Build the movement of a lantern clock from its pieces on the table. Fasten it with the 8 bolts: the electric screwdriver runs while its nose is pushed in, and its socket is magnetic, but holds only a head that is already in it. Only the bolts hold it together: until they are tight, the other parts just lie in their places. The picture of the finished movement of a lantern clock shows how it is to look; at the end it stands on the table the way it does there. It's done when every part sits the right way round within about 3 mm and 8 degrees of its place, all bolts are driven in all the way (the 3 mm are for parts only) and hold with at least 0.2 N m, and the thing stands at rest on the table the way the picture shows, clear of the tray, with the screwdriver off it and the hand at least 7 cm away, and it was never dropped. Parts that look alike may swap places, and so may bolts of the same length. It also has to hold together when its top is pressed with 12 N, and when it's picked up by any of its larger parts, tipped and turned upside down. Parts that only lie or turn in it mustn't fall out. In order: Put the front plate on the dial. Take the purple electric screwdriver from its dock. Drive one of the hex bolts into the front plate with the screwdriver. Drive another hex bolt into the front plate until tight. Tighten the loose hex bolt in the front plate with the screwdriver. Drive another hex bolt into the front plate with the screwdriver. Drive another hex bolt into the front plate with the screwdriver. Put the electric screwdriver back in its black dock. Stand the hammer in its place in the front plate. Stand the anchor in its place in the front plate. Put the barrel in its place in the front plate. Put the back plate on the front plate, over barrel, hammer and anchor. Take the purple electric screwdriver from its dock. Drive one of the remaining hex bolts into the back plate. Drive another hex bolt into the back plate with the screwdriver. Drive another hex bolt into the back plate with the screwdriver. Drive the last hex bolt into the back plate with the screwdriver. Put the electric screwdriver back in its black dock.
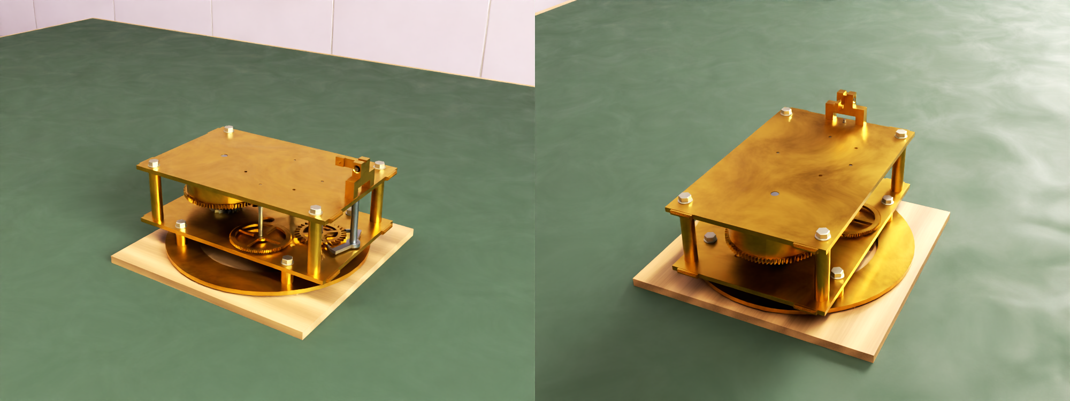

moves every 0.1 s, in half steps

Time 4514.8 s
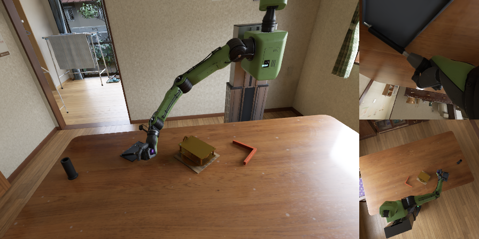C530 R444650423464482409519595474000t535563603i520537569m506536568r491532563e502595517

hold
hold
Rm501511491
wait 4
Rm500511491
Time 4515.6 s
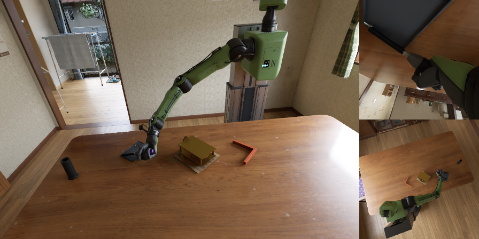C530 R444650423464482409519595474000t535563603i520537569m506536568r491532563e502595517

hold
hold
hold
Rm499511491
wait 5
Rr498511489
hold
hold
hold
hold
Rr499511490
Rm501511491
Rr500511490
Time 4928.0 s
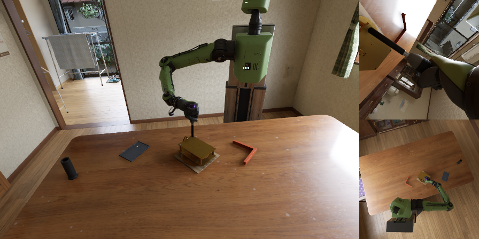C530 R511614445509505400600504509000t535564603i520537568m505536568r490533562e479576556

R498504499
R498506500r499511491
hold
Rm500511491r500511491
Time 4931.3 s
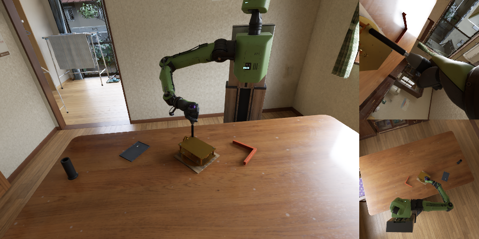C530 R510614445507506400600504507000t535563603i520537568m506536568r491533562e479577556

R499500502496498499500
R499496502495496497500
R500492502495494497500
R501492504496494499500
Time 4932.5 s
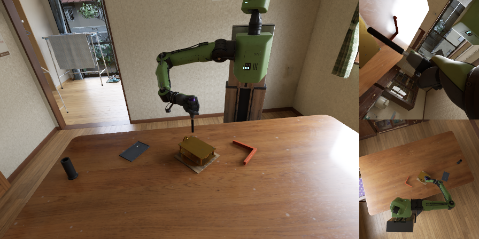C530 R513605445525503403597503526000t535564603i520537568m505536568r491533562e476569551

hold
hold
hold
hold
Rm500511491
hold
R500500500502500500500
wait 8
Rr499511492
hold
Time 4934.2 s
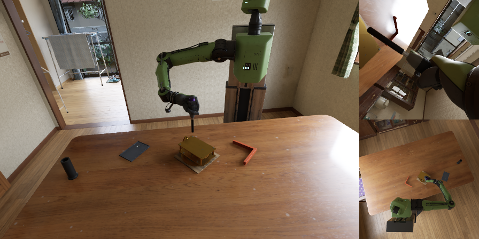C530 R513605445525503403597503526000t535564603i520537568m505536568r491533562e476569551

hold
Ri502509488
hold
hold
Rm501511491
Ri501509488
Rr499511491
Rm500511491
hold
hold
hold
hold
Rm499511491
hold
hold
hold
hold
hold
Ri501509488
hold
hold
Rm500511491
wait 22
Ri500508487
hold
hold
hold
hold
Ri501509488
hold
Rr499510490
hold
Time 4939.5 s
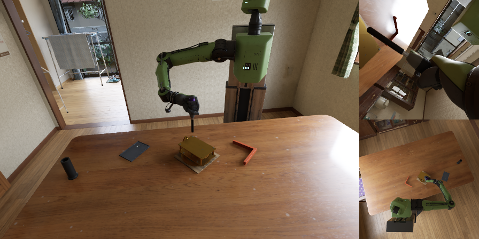C530 R513605445525503403597503526000t535564603i520537568m505536568r491533562e476569551

hold
Rm501511491
Rr499511491
hold
hold
Rm500511491
hold
Ri502509488
hold
Rm499511491
hold
Rr499511492
Ri501509488
hold
hold
hold
hold
Rm500511491
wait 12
Ri501509488
hold
hold
hold
hold
hold
hold
hold
hold
hold
Ri501509489
hold
hold
hold
hold
hold
hold
hold
Rr498511491
hold
hold
hold
Rr499511491
hold
Ri501509488
hold
Rm501511491
hold
Rr499511491
Rm500511491
hold
hold
hold
hold
hold
hold
Rm499511491r500511491
hold
hold
hold
Rr499511491
hold
hold
Rm500511491
hold
hold
hold
hold
Rr498511491
hold
hold
hold
hold
hold
hold
Rr499511491
hold
hold
hold
hold
hold
hold
hold
hold
Rr500511491
hold
hold
hold
Rr499511491
hold
hold
hold
hold
hold
hold
hold
Rr498511491
hold
hold
hold
Rm501511491
hold
hold
Rm500511491r499511491
hold
hold
hold
hold
hold
hold
Rm499511491
hold
hold
hold
hold
hold
Rr500511491
Rm500511491
R500498498
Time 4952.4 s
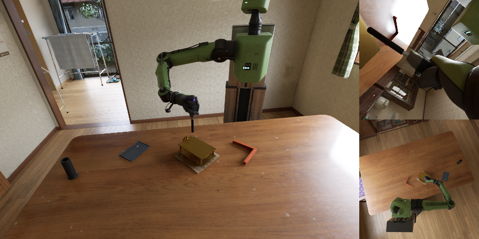C530 R513605445525503403597503526000t535564603i520537568m505536568r491533562e476569551

R493496498504500499500
R485494498505500497500r499511491
R468490496507500494500
R450488496507500494500
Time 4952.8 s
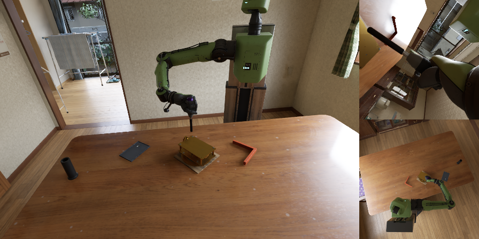C530 R509604445526505404597500526000t535564603i520537568m505536568r491533562e475568551

R429488496509502496500
R417488497509506496500
R408488497505510497500
R404490498502514500500
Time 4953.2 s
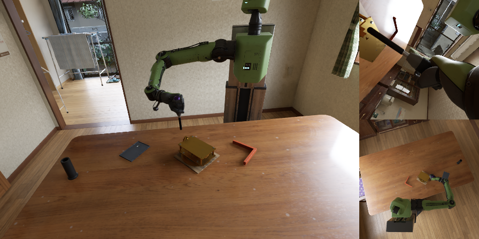C530 R492602444523509403597495522000t535564603i520537568m505536568r491533562e475567549

R403494502502516501500i502508487r498511491
R404496504500518502500
R406496505499520504500
R407496507499522504500
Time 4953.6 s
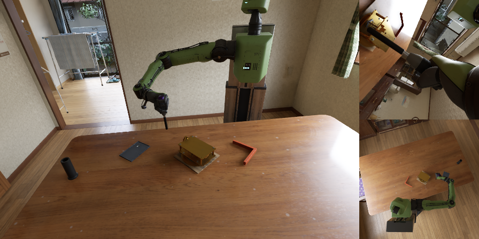C530 R472601445511509401599497511000t535563603i520537568m505536568r490533562e475567549

R406494512499522504500
R406494514499524504500i501509488
R407494516499526504500
R409494517497526505500
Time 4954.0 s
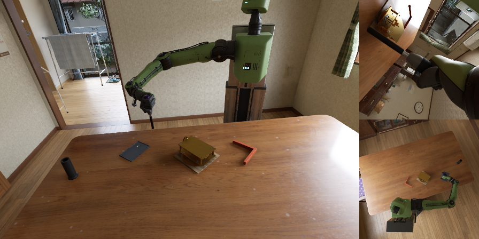C530 R451600448494508401600500494000t535563603i520537568m505536568r490533562e475569549

R418494517497526505500
R427494515497524505500
R441492511499520504500
R455492510499516502500r499511492
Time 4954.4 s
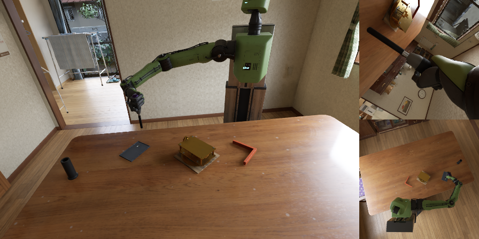C530 R435599452478505403598503478000t535563603i520537568m505536568r490533562e475570548

R470494506500510502500
R483498504500506502500
Ri501509488
Rm501511491
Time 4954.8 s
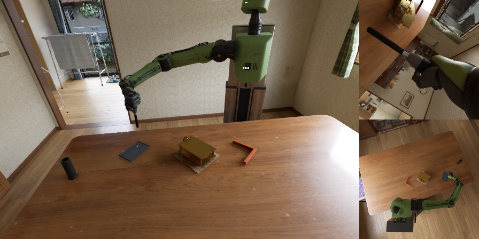C530 R430598453473504404596504473000t535563603i520537568m506536568r491533562e475571548

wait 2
Rm500511491
R500498500501500498500
hold
Rr500511491
hold
R502506500
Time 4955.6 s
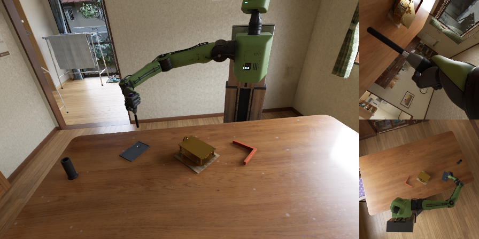C530 R430598453473505404596503473000t535563603i520537568m506536568r491533562e475571548

R502520500
R500536500m499511491e500540500
R500548498r499511492e500552500
R500558498e500560500
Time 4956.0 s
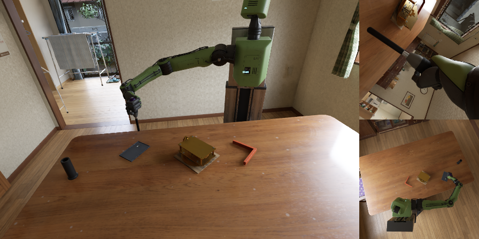C530 R430605453473505404596503473000t535563603i520537568m505536568r491533562e475578548

R500562500e500566500
R500562500r498511491e498568499
R500558498e497566497
R500546498e495558497
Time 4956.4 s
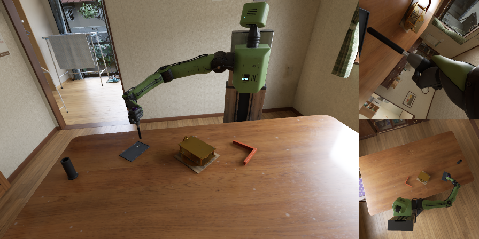C530 R431618454471504404596503471000t535563603i520537568m505536568r491533562e476590549

R498532499m500511491e495546495
R498516499e495528495
R500504498
hold
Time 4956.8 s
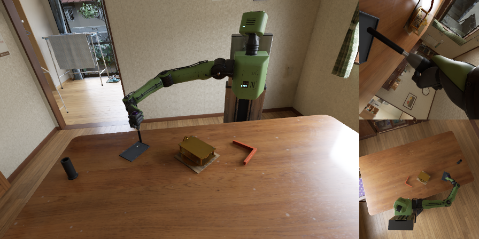C530 R430623453473505404596503473000t535563603i520537568m505536568r490533562e475596548

Ri501509489
hold
hold
hold
hold
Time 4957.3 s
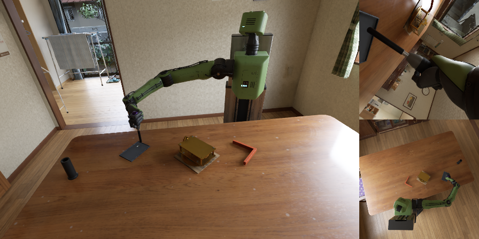C530 R430623453473505404596503473000t535563603i520537568m505536568r490533562e475596548

Rr499511492
hold
hold
hold
hold
hold
hold
hold
Rr500511491
Rm501511491
hold
hold
Rr499511491
hold
hold
Rm499511491
Rr498511491
hold
hold
hold
hold
hold
hold
hold
Ri501509488
hold
Rr499511492
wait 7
Rr499511491
hold
hold
Rm501511492
hold
hold
Rm500511491
hold
hold
hold
hold
hold
Rm499511491
hold
hold
hold
hold
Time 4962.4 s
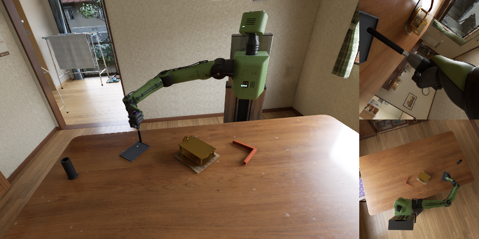C530 R430623453473505404596503473000t535563603i520537568m506536568r491533562e475596548

hold
Rm500511491
hold
hold
hold
hold
hold
hold
hold
hold
hold
hold
hold
hold
hold
hold
hold
hold
hold
Rm501511491
hold
hold
Rm500511491
hold
hold
hold
hold
hold
hold
Rm499511491
hold
hold
hold
hold
hold
hold
hold
hold
hold
hold
Rm500511491
hold
hold
hold
hold
hold
hold
hold
hold
hold
hold
Rm501511490
hold
hold
Rm500511491
hold
hold
hold
hold
hold
hold
Rm499511491
hold
hold
hold
hold
hold
Rm500511491
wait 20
Rm501511491
hold
hold
hold
hold
Rm500511492
hold
hold
Rm499511491
hold
hold
hold
hold
hold
hold
hold
R500502500500502500500i502508488
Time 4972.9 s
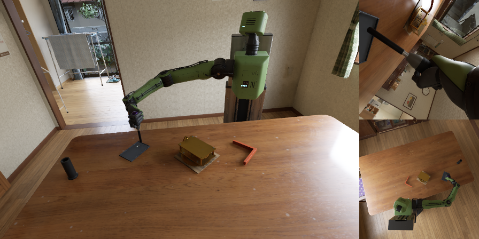C530 R430623453473505404596503473000t535563603i520537568m505536568r491533562e475596548

R500508500m500511491
R499518502500504502500
R497524503499506502500
R497524503498506500500
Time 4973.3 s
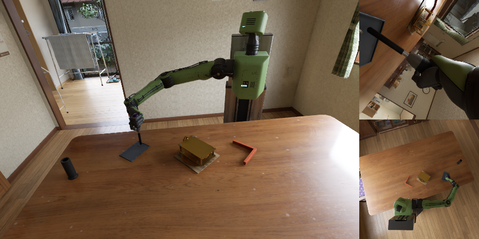C530 R430627454470503405595504470000t535563603i520537568m505536568r491533562e476598549

R498518500500506500500
R498510499
R498506499502504500500i501509488
R493502498502506500500
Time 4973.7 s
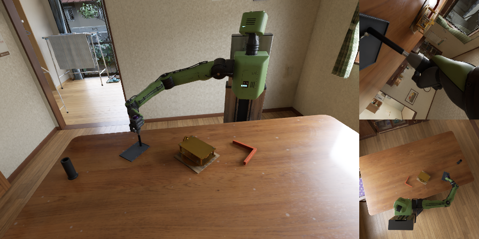C530 R429630454466503406594504466000t535563603i520537568m505536568r491533562e476601549

R491500498502506500500
R489498499502506500500
R487498499500506500500
R487496499500506500500
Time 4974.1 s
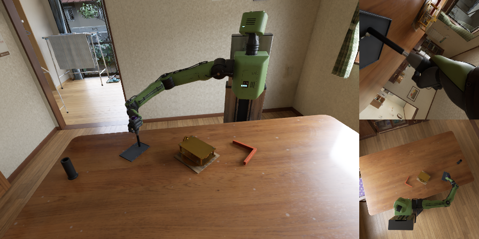C530 R426630454462503407593504462000t535563603i520537568m505536568r491533562e477601549

R487498499502506500500
R487498499502506500500i501509488
R489498499500506500500
R489498499500506500500
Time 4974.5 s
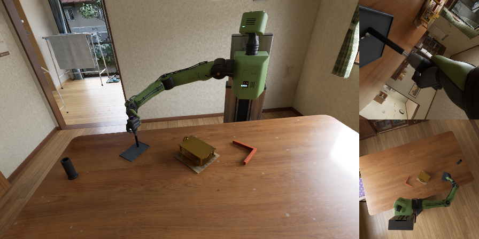C530 R423630453458503409591504458000t535563603i520537568m505536568r491533562e477601548

R489498499502506500500
R489500499502506500500
R489500499502506500500
R488500501500508500500
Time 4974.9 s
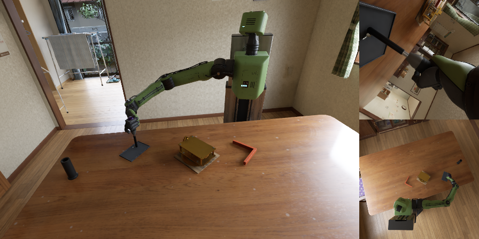C530 R421630453454503411589504454000t535563603i520537568m505536568r491533562e477602548

R487498499500506500500
R489498499502506500500
R489498499502506500500
R489498499500506500500i500509488
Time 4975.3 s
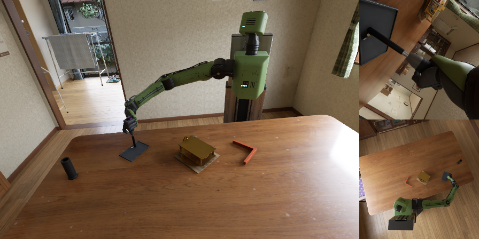C530 R418630453450503413587504450000t535563603i520537568m505536568r491533562e477602548

R492498500500506500500
R492498500502506500500
R494498500
R495498497500504500500
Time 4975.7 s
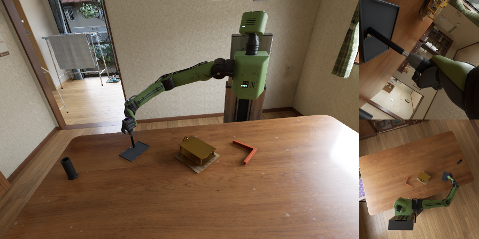C530 R416630453447503415585504447000t535564603i519537568m505536568r491533562e477602548

R495498495500506498500
R495498495500506498500i501509488
R495496495502506500500
R492496494502506500500
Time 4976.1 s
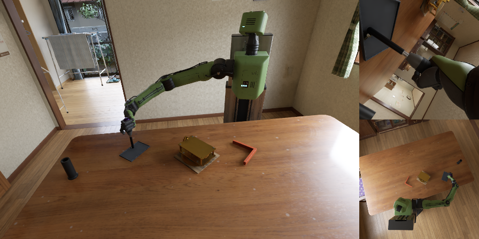C530 R414630452444503417583504444000t535564603i520537568m505536568r491533562e477603548

R492498494500508500500
R492498494500508500500m501511491
R492496494502508500500
R492496494502508500500i502508488
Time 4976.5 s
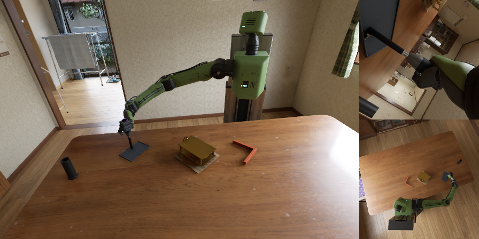C530 R412630451439504421579504439000t535564603i520537568m506536568r491533562e477603547

R492498494500508500500m500511491
R492498494500508500500
R492498494502508500500
R494498493502508500500
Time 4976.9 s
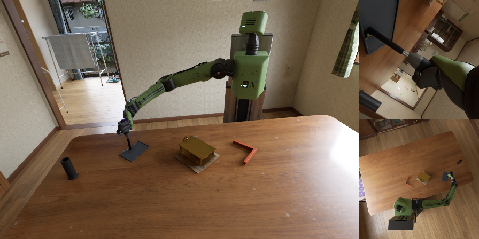C530 R410630450435503424576504435000t535563603i520537568m506536568r491533562e477604547

R494498493500508500500
R492500494500510498500
R492500494501510498500
R492498494502510500500i501509488m499511491
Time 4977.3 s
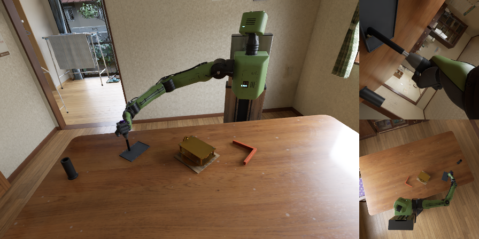C530 R408630449430504429571504430000t535563603i520537568m506536568r491533562e477605547

R492498494500510500500
R493498496500510500500
R493498496502510500500
R492498494502510500500
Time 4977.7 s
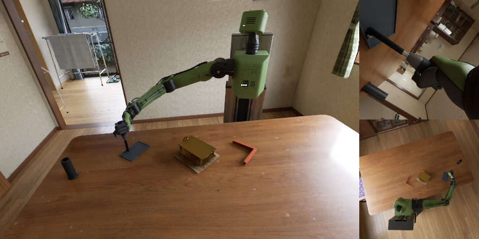C530 R406630448425503434566504425000t535563603i520537568m505536568r491533562e478606546

R492498494500510498500
R490496492500510498500i501509488
R490496494500512500500
R493498496500512500500
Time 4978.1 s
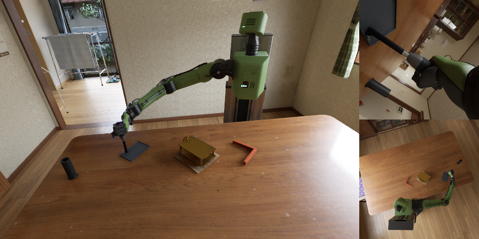C530 R404630447420503441559504420000t535563603i520537568m505536568r491533562e478608545

R493498496500512500500m500511491
R490498494502514500500
R490498494502514500500
R497496497500508498500
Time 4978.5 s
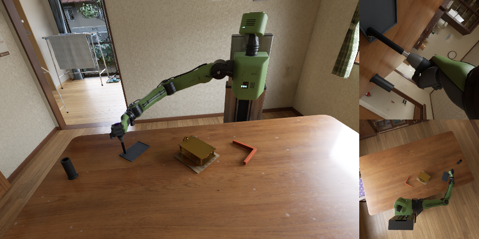C530 R402630446415503448552504415000t535563603i520537568m505536568r491533562e478610544

R501492498
R502484500
R500484500
R489478499502508500500
